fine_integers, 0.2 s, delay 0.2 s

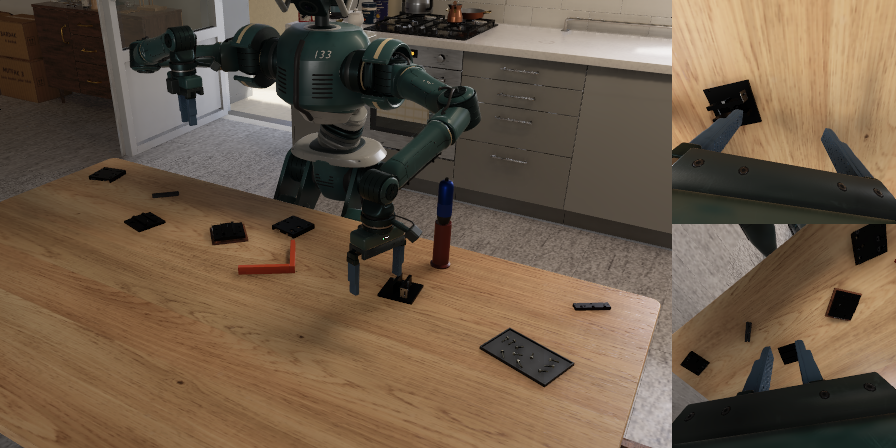R 331 -229 1023, 0 1 -100, 34 94 1, 32. L 513 440 835, 0 0 -100, 95 -32 0, 110. Base. Camera 1554 986 1551, -76 -47 -45, -53 85 0
33064,-22888,102263,-5450,-30929,-102,3172,51313,44044,83543,25556,18252,42,10984,0,0,0

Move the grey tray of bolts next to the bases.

33053,-22920,102259,-5449,-30927,-108,3172,51313,44043,83543,25560,18255,49,10984,124,7088,-1
